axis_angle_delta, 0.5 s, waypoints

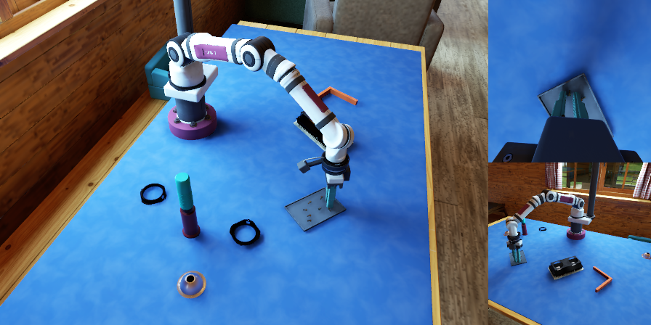R 518 -209 16, 8 3 -100, 28 -96 0, 12. Camera 486 -901 814, -22 67 -71, 95 31 0

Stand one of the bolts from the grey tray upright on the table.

position: 0.0 0.0 0.0; rotation: 0.24 0.96 -0.11 0.1; gripper: 0.0
